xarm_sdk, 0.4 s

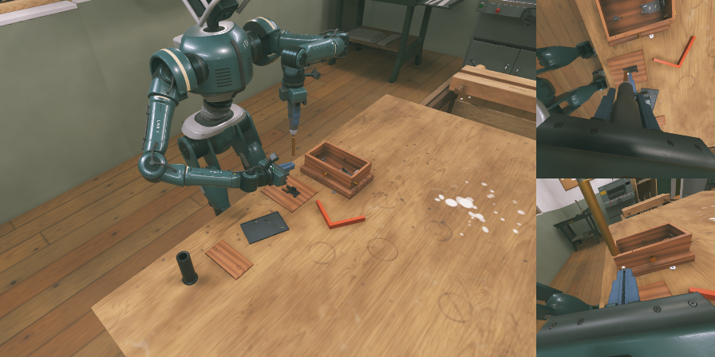R 407 -21 123, 2 96 -27, 100 -4 -7, 2. L 404 -1 314, -1 0 -100, 87 -49 0, 35. Base. Camera 1064 -765 905, -55 53 -65, 72 70 -5
right.set_servo_cartesian([407.2, -21.5, 123.4, -164.4, -74.0, 72.6])
right.set_gripper_position(13)
left.set_servo_cartesian([404.1, -1.1, 314.1, -179.7, 0.1, 60.8])
left.set_gripper_position(273)
base.move(0.0, 0.0, 0.0)

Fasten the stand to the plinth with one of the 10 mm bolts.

right.set_servo_cartesian([404.1, -12.8, 126.4, -180.3, -77.8, 90.0])
right.set_gripper_position(3)
left.set_servo_cartesian([403.9, -1.0, 312.2, -179.7, 0.1, 60.7])
left.set_gripper_position(2)
base.move(0.0, -0.2, 0.0)
